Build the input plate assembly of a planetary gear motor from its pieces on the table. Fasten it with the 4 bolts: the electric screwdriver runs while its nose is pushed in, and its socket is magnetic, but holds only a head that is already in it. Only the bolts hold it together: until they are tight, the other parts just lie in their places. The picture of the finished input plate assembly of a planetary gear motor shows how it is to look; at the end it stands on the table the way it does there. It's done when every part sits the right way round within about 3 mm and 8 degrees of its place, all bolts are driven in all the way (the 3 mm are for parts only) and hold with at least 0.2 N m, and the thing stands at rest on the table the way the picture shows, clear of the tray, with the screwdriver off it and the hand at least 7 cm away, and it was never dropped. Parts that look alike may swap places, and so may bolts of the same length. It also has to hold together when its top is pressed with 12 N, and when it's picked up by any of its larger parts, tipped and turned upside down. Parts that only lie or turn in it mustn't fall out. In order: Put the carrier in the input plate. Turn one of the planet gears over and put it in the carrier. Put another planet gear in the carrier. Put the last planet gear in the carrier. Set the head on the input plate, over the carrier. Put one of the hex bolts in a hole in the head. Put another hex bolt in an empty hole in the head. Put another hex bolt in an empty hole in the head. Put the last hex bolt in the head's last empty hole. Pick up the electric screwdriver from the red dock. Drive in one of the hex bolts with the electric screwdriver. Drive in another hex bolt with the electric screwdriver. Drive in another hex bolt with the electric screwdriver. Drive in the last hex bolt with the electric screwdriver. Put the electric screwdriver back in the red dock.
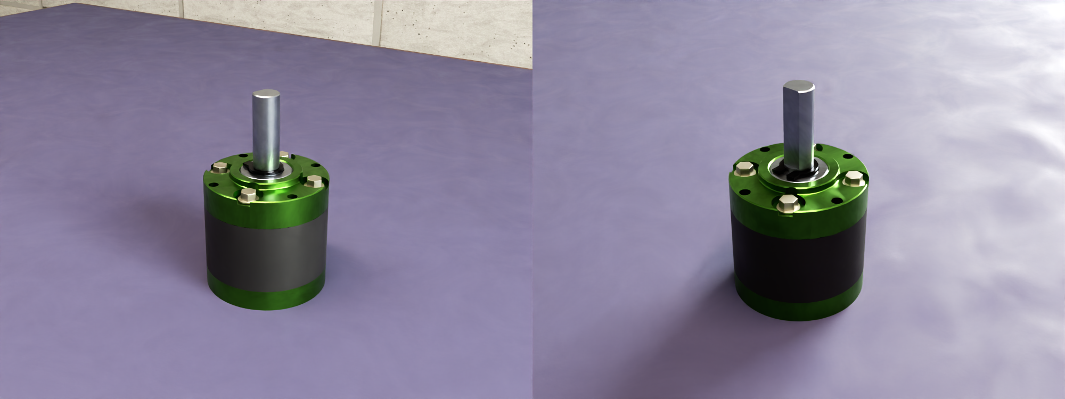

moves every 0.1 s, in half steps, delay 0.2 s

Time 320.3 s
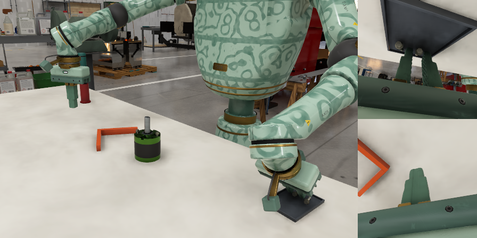C519 R419571469500600500404500526000e443500535 L571591384550574546433500574017e594520401

L500500500500500500483
hold
hold
hold
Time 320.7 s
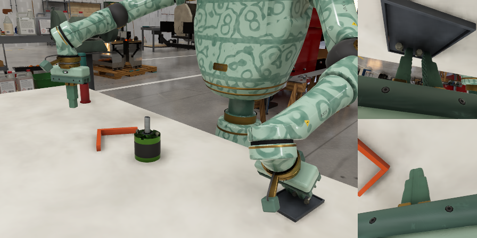C519 R419571469500600500404500526000e443500535 L570591384550574546433500574011e594520401

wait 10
L500496500
L498482501
L493466504499500503500
L472460518492500507500e531474479
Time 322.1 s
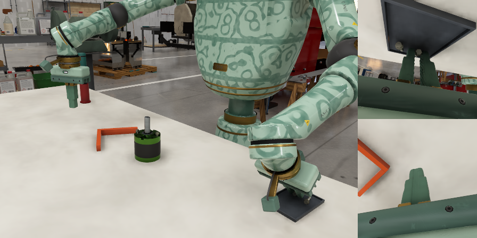C519 R419571469500600500404500526000e443500535 L570590384550574545433500574011e595519400

L453460535487498513500
L432468549483498518500
L419476555481498524500
L416480558479496524500
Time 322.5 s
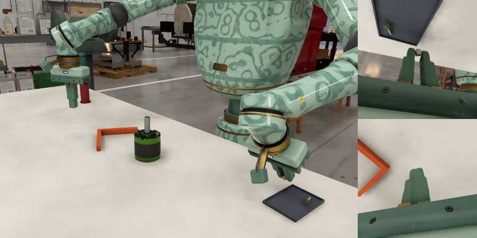C519 R419571469500600500404500526000e443500535 L560582390542583537433501574011e601515397

L418480558479496524500e492516513
L418480558479498524500
L420480557479498524500
L420478557478496522500
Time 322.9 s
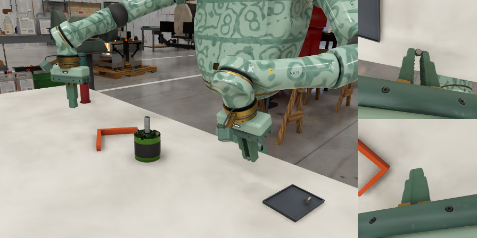C519 R419571469500600500404500526000e443499535 L542577403526594523431501572011e599518399

L416476558478496522500e460522520
L418476556477498525500
L419478555477498525500
L419478555477498525500
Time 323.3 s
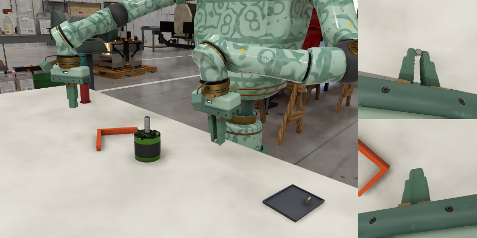C519 R419571469500600500404500526000e443500535 L524573415509599506429502571011e591522403

L419476555478498522500
L420476557478498522500e440520540
L418478558477498525500
L418480556477498525500
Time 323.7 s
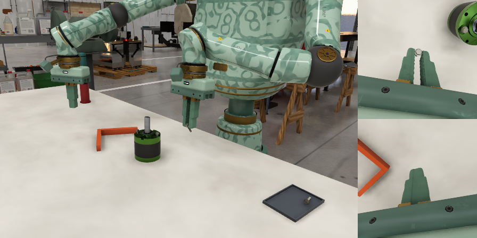C519 R419571469500600500404499526000e443499535 L506568427492599489428502569011e578526410

L421482546476498523500
L432496530483500518500e458510544
L447512512489500512500
L467522496494500506500
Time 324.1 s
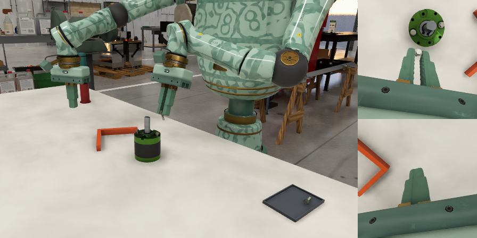C519 R419571469500600500404500526000e443499535 L489565437476593473426501568011e565528420

L482522489
L493516492
L501506496
L503502497
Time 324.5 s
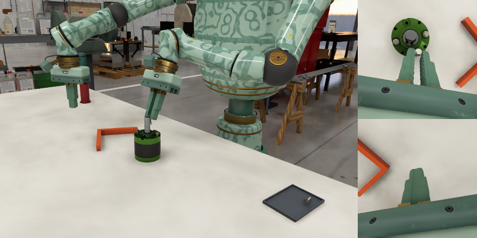C519 R419571469500600500404500526000e443499535 L483569436474592471426500568011e563528422

hold
hold
L500500500
hold
hold
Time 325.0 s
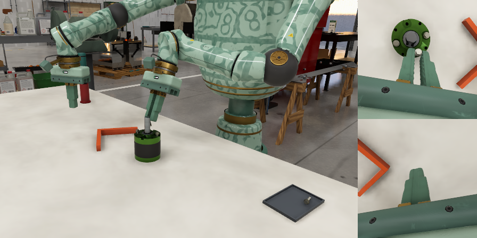C519 R419571469500600500404500526000e443499535 L483569436474592471426501568011e563528422

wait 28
L503502501
L503508501502500499500
L503512501
L503510501
L503508501
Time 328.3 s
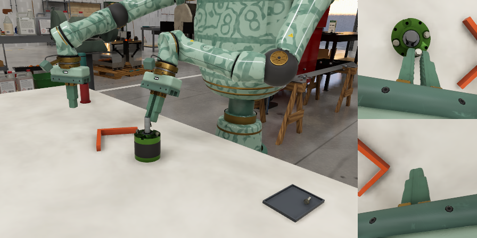C519 R419571469500600500404500526000e443499535 L484570436474592471426500568011e563528422

L502506499
L502504499
L500504500
L500504500
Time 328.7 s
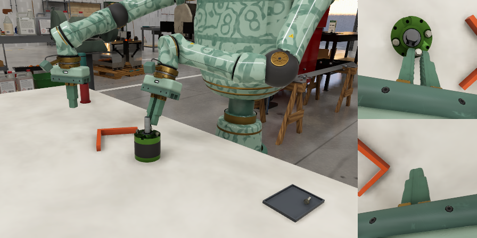C519 R419571469500600500404500526000e443499535 L484572436474592471426500568011e564528422

hold
L500500500
L500502500499500503500
L500502500492500507500
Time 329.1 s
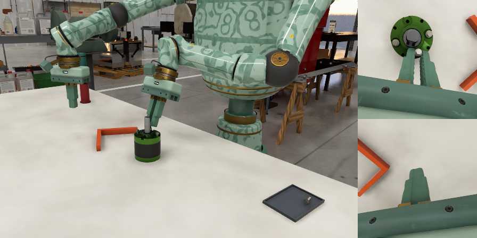C519 R419571469500600500404500526000e443499535 L484573435474592472426500568011e564528422

L503502501482500517500
L504500505477500520500
L504500505479500520500
L504502505482500517500
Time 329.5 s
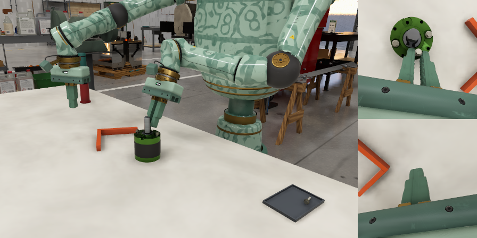C519 R419571469500600500404500526000e443499535 L484573436467587463426500568011e567530422

L504500505487502513500
L503500503494502506500
hold
L501500502500500500500
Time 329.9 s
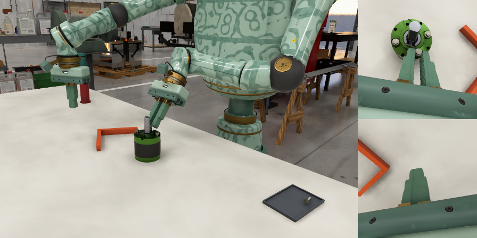C519 R419571469500600500404500526000e443499535 L484573436457577453427500568011e569532423

hold
hold
L501498502
hold
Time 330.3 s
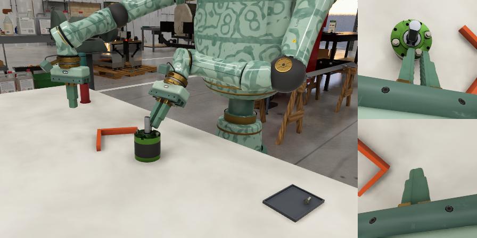C519 R419571469500600500404500526000e443499535 L484574436457577453427500568011e569532423

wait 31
L501502502
L503508501e498496494
L502508499500500500514
L502504499500500500506
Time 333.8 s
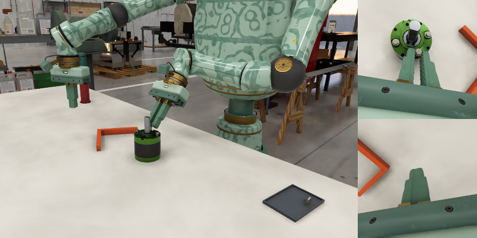C519 R419571469500600500404500526000e443499535 L484574436457577453427500568011e569531423

hold
L500500500
L500500500
hold
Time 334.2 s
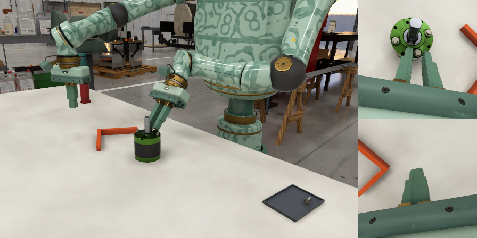C519 R419571469500600500404500526000e443499535 L485575436457577453427500568017e569531422

L503494503501500497500
L509480508506498494500
L520472504511498490500
L537478490514498487500
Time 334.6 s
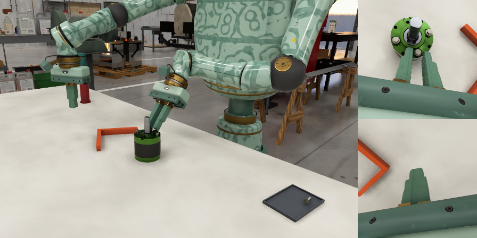C519 R419571469500600500404500526000e443499535 L485574437458578454426501568017e569532423

L554492471518498483517e537498473
L571506455520496478500
L580514443521496476500
L585514439523496475500e563480451
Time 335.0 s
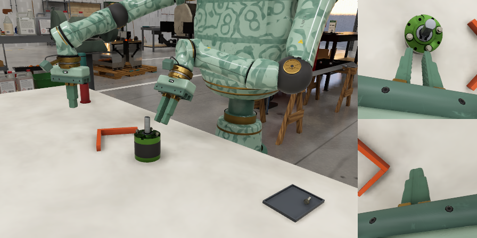C519 R419571469500600500404500526000e443499535 L494571433468587463425500567033e577531418

L586512437523496475500
L584510435523496475500
L584510437525496475500
L586508441525496475500
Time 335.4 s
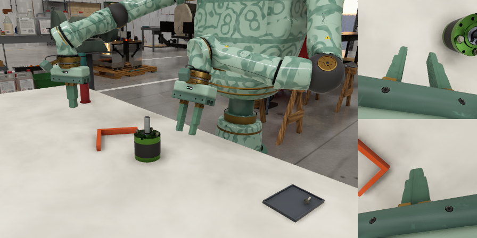C519 R419571469500600500404500526000e443499535 L513574420485597479424503565034e591527408

L586506443523496475500
L586504443523496475500
L588504442525494475500
L586506441525494475500
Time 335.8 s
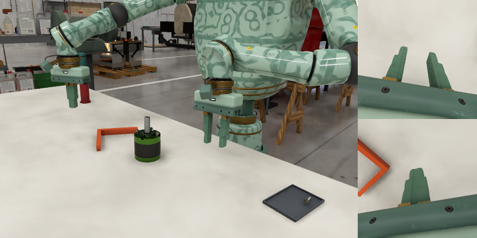C519 R419571469500600500404500526000e443499535 L531575408503600497423505564034e602519401

L585506439523496475500
L585506439524496477500
L585504439524496477500
L585504439523496475500
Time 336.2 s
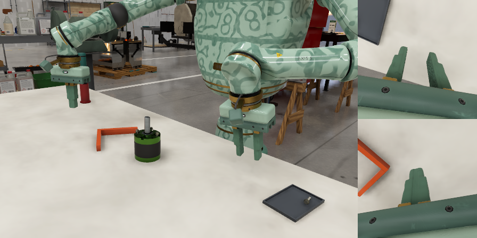C519 R419571469500600500404500526000e443499535 L550577395521596515422507562034e609512396

L582508442523498475500e494492494
L571514448522498478500
L553522463515498482500
L529528480
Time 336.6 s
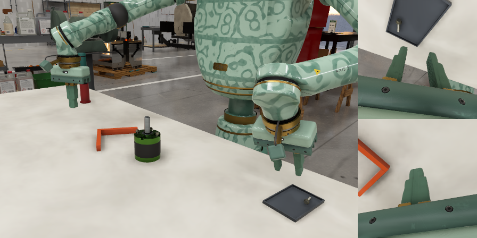C519 R419571469500600500404499526000e443499535 L568579382537587534422509562034e609509394

L510526492501500497500
L504514499
L500504500
L500502500
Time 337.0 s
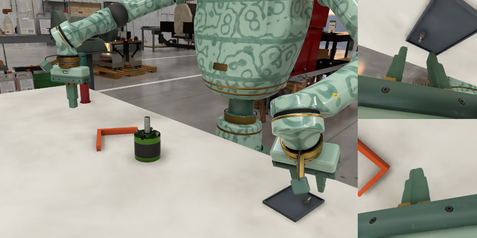C519 R419571469500600500404499526000e443499535 L574584378541582539422510561034e605512395

hold
hold
hold
hold
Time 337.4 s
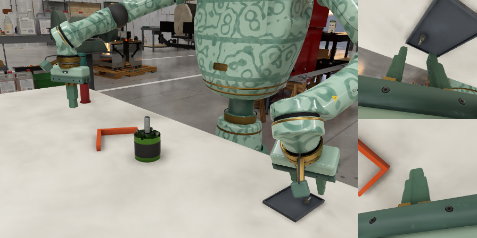C519 R419571469500600500404500526000e443499535 L574584377542582539422511562034e605512395

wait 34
L500506500500500500483
L501516502
L501522502
L500520500
L498518501
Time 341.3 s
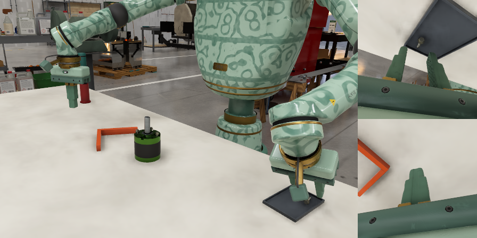C519 R419571469500600500404500526000e443499535 L574587378542582539422510562034e604513396

L500514500
L502508499
L501506502
hold
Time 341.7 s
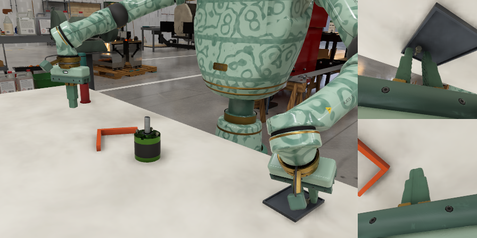C519 R419571469500600500404500526000e443499535 L573591377542582539422511562017e602515397

hold
L500500500499502498483
hold
L500498500498500501500
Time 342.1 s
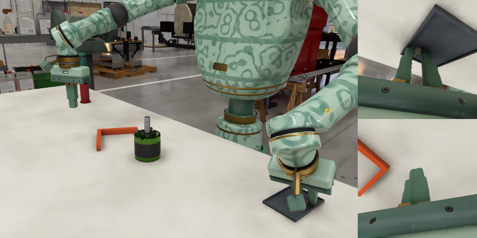C519 R419571469500600500404499526000e443499535 L573591378542582538422511562011e601515397

hold
hold
hold
hold
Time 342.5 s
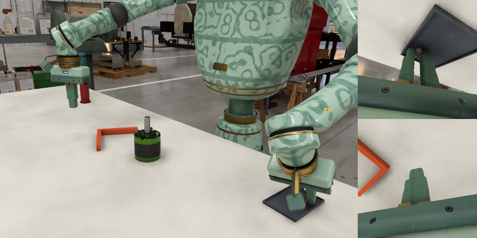C519 R419571469500600500404500526000e443499535 L573591378542583538422511562011e602515397

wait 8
L501490502
L497474503
L489464506503502501500
L480464509504508505500
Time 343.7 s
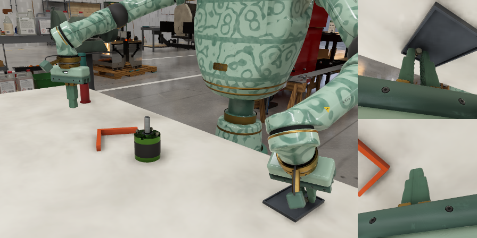C519 R419571469500600500404500526000e443499535 L573589378542583537422511562011e603514397

L463472515505518515500
L445478523507530527500
L429482533510540537500
L419482536513546538500e487520513
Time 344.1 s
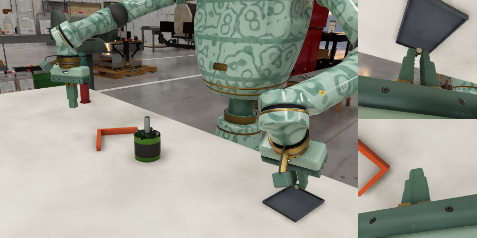C519 R419571469500600500404500526000e443499535 L565582381537586535431500572011e604512396

L413482536513546538500
L409478537512546540500
L408474540510546541500
L407476542512546540500
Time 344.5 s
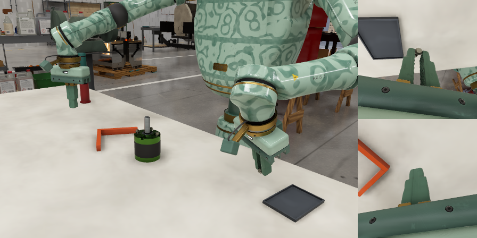C519 R419571469500600500404500527000e443500535 L546578389523592533464477590011e600516398

L405478543512546540500
L402478542512546540500e447524524
L404478541512546540500
L407480542512546540500
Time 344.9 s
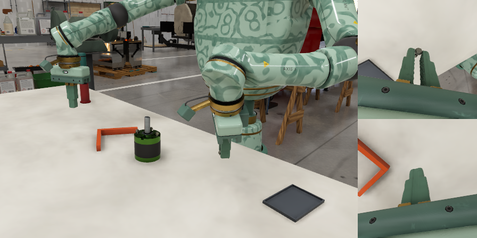C519 R419571469500600500404499526000e443500535 L524573398506593536507464593011e590520402

L409480542510546541500
L409478544510546541500
L409476544512546540500
L412476545512546540500e429500535
